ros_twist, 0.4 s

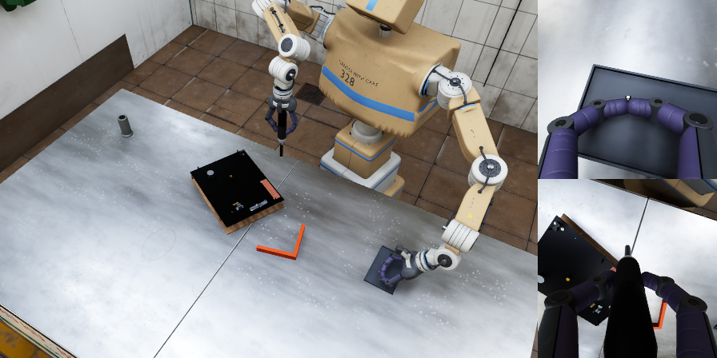R 400 -99 230, 1 1 -100, -47 88 0, 22, tips 0 -18 146, 0 20 146. L 484 412 6, 31 -59 -74, -88 -47 0, 0, tips 0 8 130, 0 -6 131. Base. Camera 1240 671 1270, -47 -47 -75, -70 71 0

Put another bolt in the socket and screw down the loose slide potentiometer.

right_twist: {linear: {x: 0.000, y: 0.000, z: 0.000}, angular: {x: 0.00, y: 0.00, z: 0.00}}
right_gripper: {position: 0.007}
right_thumb: {thumb_x: 0.000, thumb_y: 0.000, thumb_z: 0.000}
right_index: {index_x: 0.000, index_y: 0.000, index_z: 0.000}
left_twist: {linear: {x: 0.000, y: 0.000, z: 0.000}, angular: {x: 0.00, y: 0.00, z: 0.00}}
left_gripper: {position: 0.009}
left_thumb: {thumb_x: 0.000, thumb_y: 0.018, thumb_z: 0.000}
left_index: {index_x: 0.000, index_y: -0.024, index_z: 0.002}
cmd_vel: {linear: {x: 0.000, y: 0.000}, angular: {z: 0.000}}
